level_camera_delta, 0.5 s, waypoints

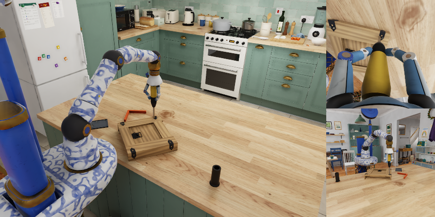R -52 663 1316, -1 100 -1, 100 1 2, 29, tips 0 -29 146, 18 9 145, -16 9 145. Base. Camera 868, 0 49 87, 100 0 0

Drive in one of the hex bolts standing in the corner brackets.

R496503496500500499485t500533483i471478476m527474474 B500500500
